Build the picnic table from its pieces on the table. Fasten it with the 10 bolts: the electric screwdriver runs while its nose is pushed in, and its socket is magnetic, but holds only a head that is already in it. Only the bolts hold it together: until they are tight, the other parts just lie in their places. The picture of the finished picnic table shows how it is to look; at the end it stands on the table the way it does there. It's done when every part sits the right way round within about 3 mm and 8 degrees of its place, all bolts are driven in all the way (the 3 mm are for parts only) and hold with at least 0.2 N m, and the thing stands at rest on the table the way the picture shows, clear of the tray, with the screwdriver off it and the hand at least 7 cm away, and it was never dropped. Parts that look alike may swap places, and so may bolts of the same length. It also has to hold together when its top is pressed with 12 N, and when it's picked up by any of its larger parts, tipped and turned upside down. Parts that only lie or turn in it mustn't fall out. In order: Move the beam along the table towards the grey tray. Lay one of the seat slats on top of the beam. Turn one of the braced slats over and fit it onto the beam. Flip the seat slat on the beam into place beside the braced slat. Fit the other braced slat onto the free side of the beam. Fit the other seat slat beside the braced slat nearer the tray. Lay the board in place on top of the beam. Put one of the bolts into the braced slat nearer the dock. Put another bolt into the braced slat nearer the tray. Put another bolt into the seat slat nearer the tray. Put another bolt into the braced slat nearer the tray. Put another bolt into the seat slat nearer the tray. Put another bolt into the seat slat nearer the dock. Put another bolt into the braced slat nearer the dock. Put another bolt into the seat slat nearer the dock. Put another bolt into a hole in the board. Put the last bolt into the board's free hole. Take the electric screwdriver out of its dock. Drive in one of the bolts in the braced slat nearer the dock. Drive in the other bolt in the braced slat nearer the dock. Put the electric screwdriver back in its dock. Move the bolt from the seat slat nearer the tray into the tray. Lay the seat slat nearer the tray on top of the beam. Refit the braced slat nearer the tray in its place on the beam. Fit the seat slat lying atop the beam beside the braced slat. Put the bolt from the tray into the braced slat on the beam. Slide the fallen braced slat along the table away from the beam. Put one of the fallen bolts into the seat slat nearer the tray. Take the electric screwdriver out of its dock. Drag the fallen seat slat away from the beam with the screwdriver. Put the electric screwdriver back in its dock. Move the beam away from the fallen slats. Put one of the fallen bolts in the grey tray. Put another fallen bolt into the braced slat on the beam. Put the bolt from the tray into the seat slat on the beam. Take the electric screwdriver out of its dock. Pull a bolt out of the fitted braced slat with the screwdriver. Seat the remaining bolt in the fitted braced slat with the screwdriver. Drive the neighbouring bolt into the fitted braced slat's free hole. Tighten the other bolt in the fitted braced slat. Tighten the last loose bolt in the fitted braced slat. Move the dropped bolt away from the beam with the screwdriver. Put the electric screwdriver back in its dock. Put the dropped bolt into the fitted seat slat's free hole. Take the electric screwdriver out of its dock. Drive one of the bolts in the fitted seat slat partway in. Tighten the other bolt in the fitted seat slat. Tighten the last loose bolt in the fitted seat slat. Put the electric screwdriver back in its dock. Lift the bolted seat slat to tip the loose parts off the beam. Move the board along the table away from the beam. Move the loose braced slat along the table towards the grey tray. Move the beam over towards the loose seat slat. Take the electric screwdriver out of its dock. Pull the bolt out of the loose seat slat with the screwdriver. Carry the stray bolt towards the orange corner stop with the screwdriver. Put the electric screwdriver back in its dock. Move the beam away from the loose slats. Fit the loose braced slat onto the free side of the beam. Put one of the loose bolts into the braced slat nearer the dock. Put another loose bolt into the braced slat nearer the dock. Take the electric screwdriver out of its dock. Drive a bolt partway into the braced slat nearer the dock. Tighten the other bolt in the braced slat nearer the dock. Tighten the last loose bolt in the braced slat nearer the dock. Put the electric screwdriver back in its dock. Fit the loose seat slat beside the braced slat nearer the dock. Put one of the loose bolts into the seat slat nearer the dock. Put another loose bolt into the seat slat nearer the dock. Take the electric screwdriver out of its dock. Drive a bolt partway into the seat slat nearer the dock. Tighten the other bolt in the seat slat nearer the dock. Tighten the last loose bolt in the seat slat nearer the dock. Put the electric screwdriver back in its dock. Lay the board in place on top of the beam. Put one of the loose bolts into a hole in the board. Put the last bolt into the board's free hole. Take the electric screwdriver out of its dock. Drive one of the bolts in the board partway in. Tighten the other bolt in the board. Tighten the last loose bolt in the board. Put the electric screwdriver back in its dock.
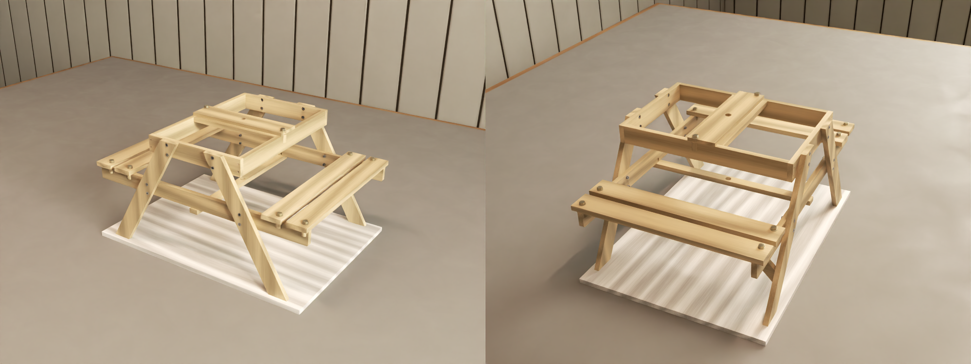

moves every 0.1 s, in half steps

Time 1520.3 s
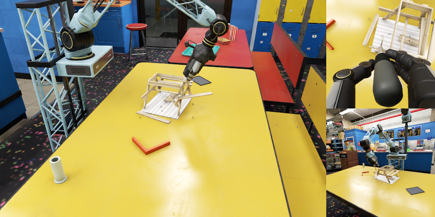C530 R533618553460591512522497598024t500479675i530520677m500526678r470595676e459500551

hold
hold
hold
hold
hold
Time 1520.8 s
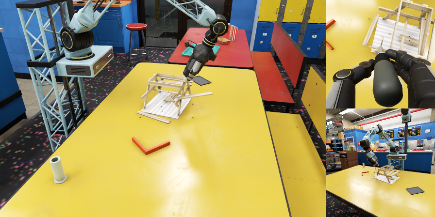C530 R533618553460591512522497598024t500479675i530520677m500526678r470595676e459500551

hold
hold
hold
R498496499
R494492494500502500500
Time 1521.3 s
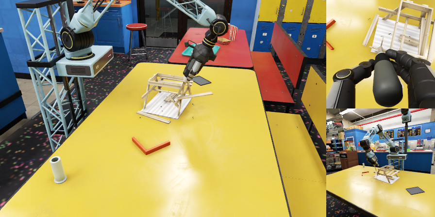C530 R533618553460591512522497598024t500479675i530520677m500526678r470595676e459500551

R484490487498508499500
R468488476496514498500
R451488460496520498500
R436490445495526497500
R428496434494532499500
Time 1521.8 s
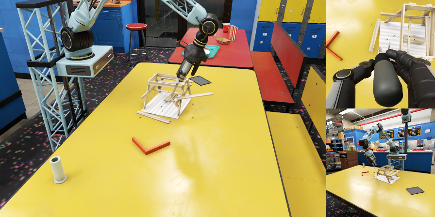C530 R521616542464592515539500592024t500479675i530520677m500526678r470595676e449493550

R426496431494534499500e441468480
R426494431494532499500
R425492433495532497500
R425492437492534498500
R423492436492534498500
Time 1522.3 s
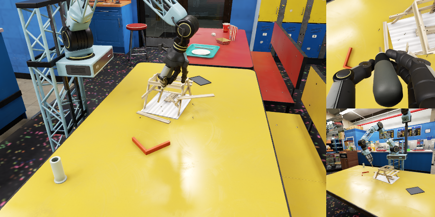C530 R500615524472594519566505575024t500479675i530520677m500526678r470595676e434484546

R425492437494532499500
R423492436494532499500
R423494436492532498500
R421496435492532498500
R424496434494534499500
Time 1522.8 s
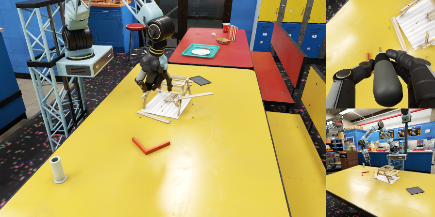C530 R480614507480596521586507550024t500479675i530520677m500526678r470595676e420478547

R425496433494534499500
R425492433492532498500
R424492439492532498500
R423492441492532498500
R423492436492532498500
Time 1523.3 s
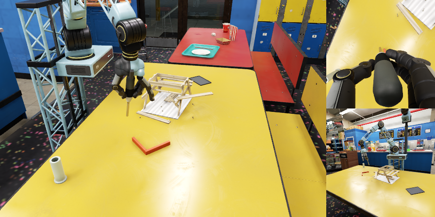C530 R459613489489598519598507521024t500479675i530520677m500526678r470595676e410475546

R423492436494532499500
R421494435494534499500
R423494436492534498500
R422492438492532498500
R422492438492532498500
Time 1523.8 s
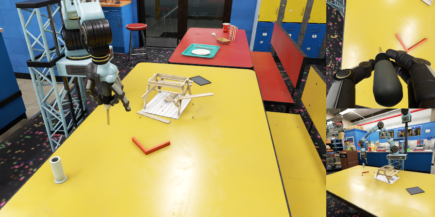C530 R438612472496599515599506489024t500479675i530520677m500526678r470595676e402474544

R424494434492532498500e466504487
R424494434492532498500
R422496438492534498500
R424498439492534498500
R425496437492532498500
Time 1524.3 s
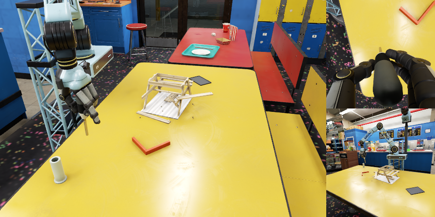C530 R418612454502600508591502458023t500479675i530520677m500526678r470595676e394475540

R424494434492532498500
R427494434493534496500
R428498436492532498500
R430500440492530498500
R436502450494528499500
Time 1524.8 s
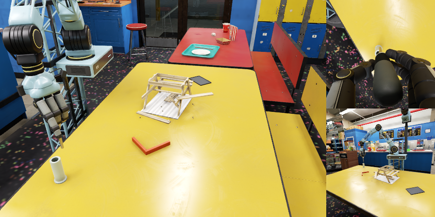C530 R400612438506600502576497435023t500479675i530520677m500526678r470595676e388479533

R451508465496520500500
R468512476496512500500
R485510490496506498500
R494508499498502499500
hold
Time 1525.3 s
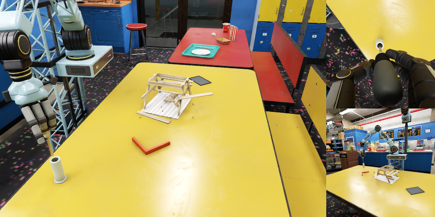C530 R392615432506600498568494427023t500479675i530520677m500526678r470595676e386481530

hold
hold
hold
hold
hold
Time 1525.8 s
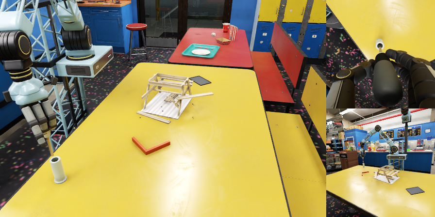C530 R392615432506600498569494427023t500479675i530520677m500526678r470595676e386481530

hold
hold
hold
R502498501
R502502501
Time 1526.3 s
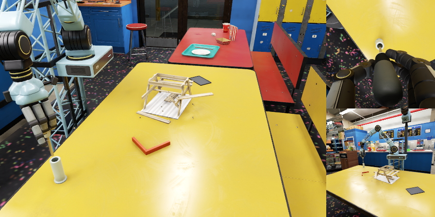C530 R393615432506600498569494427023t500479675i530520677m500526678r470595676e386481530

R502508501
R502516501501500498500
R502524501
R499536502
R499548502
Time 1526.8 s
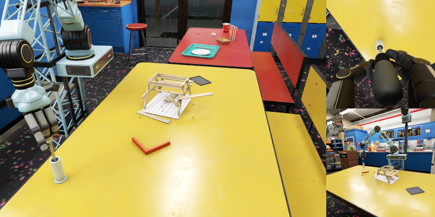C530 R393623433507600499568494427023t500479675i530520677m500526678r470595676e386484527

R500562500501500498500
R500566500
R499562502
R501552503
R502542501
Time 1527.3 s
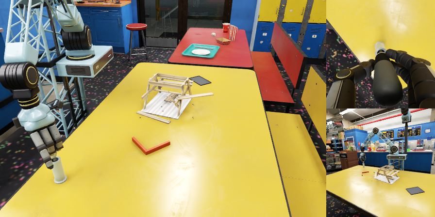C530 R393639433507600499568494427023t500479675i530520677m500526678r470595676e386491518

R501530498
R500518500
R498506499
R500500500
R500498500
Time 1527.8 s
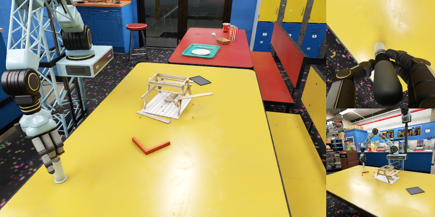C530 R393643432508600499568494427023t500479675i530520677m500526678r470595676e386493516

hold
hold
hold
R500500500
R500504500
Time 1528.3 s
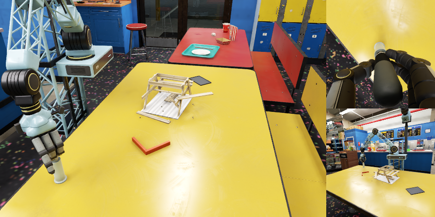C530 R393643432508600499568494427023t500479675i530520677m500526678r470595676e386493515

R500506500i500480492m500481494
R500504500
R500496500
hold
hold
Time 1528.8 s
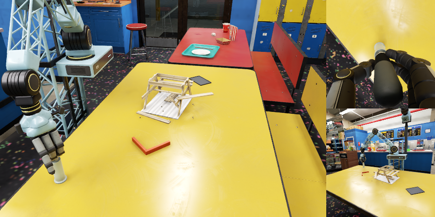C530 R393644433508600499569494427023t500479675i530520677m500526678r470595676e386494515

hold
hold
hold
R500500500t500521491i500483493m500483494
Rt500509497i500493498m500493498
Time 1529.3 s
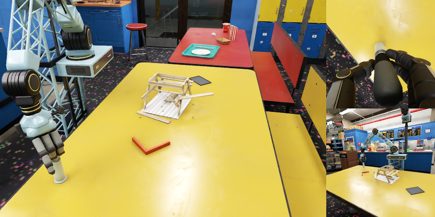C530 R393644433507600499569494427024t500479675i530520677m500526678r470595676e386494515

Rt500499500i500500501m500500501
Ri500501500m500501500
hold
Rt500500499i500501499m500501499
Rt500499499i500502499m500502499
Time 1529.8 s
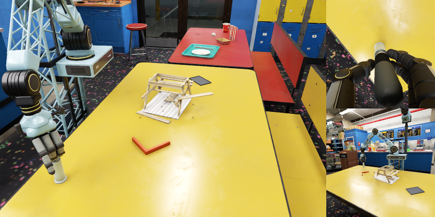C530 R393644432508600499569494427029t500476676i530522677m500528678r470595676e386494515

Rt500493500i500506500m500506500r500507497
Rt500487500i500512500m500509500r500516491
Rt500485500i500514501m500511500r500517491
Rt500488500i500511501m500510500r500516490
Rm500505500r500513491
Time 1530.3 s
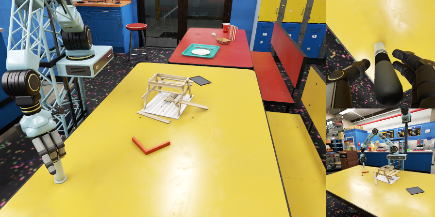C530 R393644432508600499568494427054t500462676i530536678m500539678r470612667e386494515

Rm500501500r500512491
Rm500499500
Rm500498500r500505496
R499494502m500498500
R499486502
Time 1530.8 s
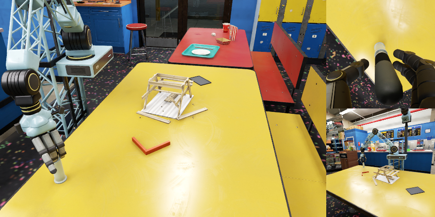C530 R393643433508600499568494427057t500459676i530538678m500539678r470625657e386493515

R499472502
R500458500
R500442500
R499428502
R500414500
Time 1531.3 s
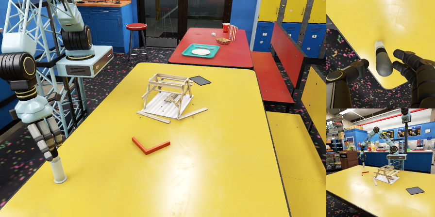C530 R393628433508600499568494427056t500459676i530538678m500539678r470625657e386487522

R499408497
R499412497502500501500
R498420499
R500442500
R500464500
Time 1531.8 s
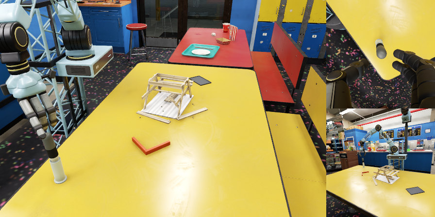C530 R393609433507600499568494427056t500459676i530538678m500539678r470625657e386480532

R500482500
hold
hold
hold
hold
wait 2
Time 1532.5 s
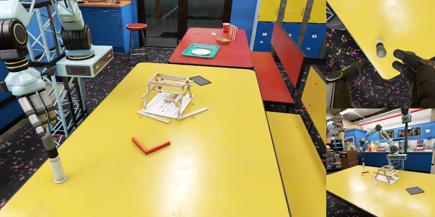C530 R393607433507600500568495427056t500459676i530538678m500539678r470625657e386479533

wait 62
Rt500498501i500504501m500501501
Rt500486504i500524503m500513503
Rt500468505i500546500m500529504
Rt500456501i500573483m500544500
Rt500461497m500534498
Rt500477496m500524496
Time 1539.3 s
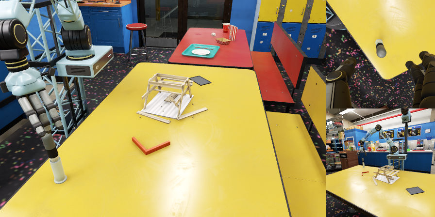C530 R393607433507600500568495427137t500420680i530608670m500580681r470625657e386479532

Rt500487496i500516489
Rt500492497i500510492
Rt500496498
hold
hold
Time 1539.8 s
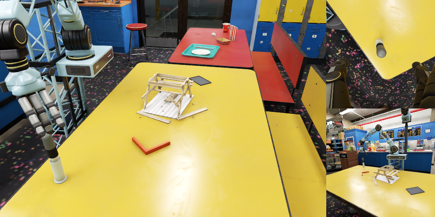C530 R393607433507600500568495427152t500408676i530625657m500590678r470625657e386479533

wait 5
Rt500501500m500499500
R505500507500498500500t500504500m500496500
R514498516500496500500t500508500m500493500
R527496535500490500500t500510500m500491500
R541496554500484500500t500511500m500490500
